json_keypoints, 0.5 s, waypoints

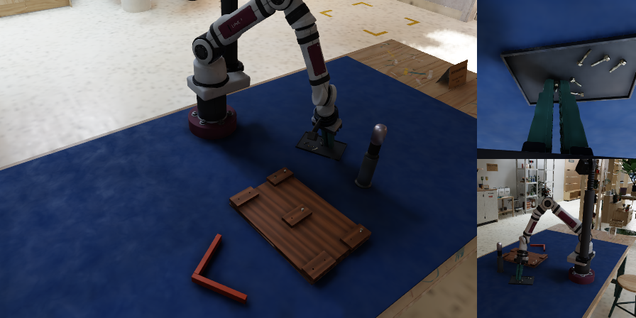R 320 254 17, -9 38 -92, -97 -23 0, 6. Camera 923 -510 741, -63 42 -65, 55 83 1
{"arm": {"points": [331.1, 207.7, 127.7, 332.9, 256.6, 17.4, 307.4, 250.5, 17.4]}}

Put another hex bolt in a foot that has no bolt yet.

{"arm": {"points": [330.8, 206.8, 139.2, 329.7, 254.7, 28.7, 310.3, 250.1, 28.7]}}
